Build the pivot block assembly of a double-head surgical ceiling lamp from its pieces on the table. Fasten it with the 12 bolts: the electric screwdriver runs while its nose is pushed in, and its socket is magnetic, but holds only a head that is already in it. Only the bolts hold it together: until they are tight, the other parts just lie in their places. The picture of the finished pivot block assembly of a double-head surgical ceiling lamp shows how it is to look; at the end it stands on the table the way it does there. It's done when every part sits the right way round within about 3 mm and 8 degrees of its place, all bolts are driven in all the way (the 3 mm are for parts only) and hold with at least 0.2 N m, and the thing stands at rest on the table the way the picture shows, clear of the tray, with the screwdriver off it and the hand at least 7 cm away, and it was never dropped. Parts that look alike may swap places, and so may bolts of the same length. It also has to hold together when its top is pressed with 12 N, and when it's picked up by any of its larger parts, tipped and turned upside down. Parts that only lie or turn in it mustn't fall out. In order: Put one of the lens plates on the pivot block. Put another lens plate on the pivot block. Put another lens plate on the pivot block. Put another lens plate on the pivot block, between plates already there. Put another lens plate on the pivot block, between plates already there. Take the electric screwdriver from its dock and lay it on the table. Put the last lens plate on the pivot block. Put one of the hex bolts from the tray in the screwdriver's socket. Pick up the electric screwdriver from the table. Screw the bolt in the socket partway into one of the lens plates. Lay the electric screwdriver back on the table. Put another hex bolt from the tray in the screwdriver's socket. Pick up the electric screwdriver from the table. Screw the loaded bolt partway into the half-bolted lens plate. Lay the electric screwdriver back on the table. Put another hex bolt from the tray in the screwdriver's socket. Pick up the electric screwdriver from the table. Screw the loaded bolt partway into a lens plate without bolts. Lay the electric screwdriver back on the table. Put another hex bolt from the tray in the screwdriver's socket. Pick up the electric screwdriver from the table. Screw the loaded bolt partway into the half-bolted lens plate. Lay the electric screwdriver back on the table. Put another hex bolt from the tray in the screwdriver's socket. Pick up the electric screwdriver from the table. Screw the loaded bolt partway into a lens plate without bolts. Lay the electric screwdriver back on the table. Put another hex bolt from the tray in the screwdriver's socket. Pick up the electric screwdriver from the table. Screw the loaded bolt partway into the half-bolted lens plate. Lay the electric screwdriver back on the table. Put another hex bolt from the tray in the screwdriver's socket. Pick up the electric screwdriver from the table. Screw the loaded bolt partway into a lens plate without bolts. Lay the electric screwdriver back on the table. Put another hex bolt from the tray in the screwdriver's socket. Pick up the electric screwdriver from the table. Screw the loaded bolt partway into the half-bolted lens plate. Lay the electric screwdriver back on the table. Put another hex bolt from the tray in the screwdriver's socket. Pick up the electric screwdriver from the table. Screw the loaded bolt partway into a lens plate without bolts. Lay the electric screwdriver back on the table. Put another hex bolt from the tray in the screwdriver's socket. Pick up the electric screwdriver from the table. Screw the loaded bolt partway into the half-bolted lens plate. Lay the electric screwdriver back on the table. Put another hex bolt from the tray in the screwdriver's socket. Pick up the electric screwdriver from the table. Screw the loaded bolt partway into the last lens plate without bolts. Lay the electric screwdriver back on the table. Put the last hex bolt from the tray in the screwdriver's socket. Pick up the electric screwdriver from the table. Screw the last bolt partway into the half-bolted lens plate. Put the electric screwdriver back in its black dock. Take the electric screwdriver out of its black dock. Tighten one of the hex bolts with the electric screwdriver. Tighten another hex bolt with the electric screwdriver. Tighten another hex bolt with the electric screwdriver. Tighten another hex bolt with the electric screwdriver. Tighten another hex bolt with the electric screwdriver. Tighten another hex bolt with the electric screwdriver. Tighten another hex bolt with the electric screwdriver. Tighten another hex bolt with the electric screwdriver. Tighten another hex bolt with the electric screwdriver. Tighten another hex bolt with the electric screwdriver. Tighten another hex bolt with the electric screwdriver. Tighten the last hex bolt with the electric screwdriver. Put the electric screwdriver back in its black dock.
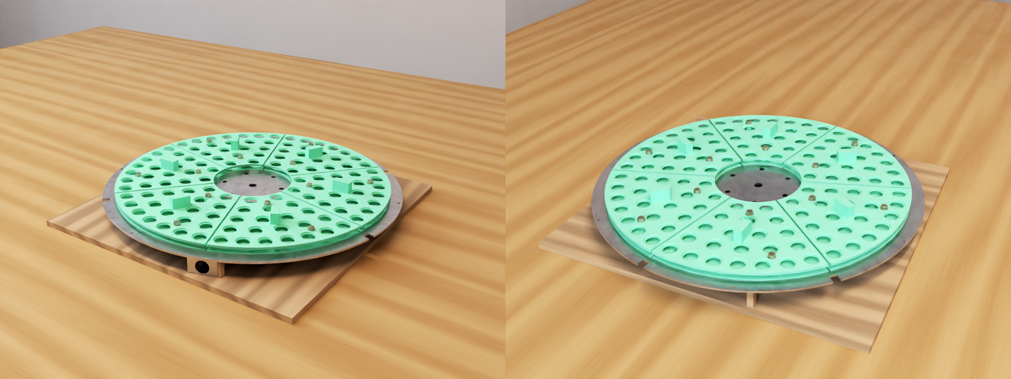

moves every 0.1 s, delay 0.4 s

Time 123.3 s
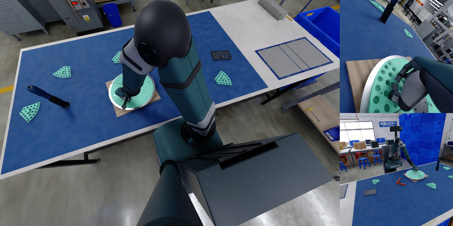C569 R429661337498600500416498554000t519537606i519556607m507545563e496534299

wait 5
R501500500
hold
R502500501
hold
hold
hold
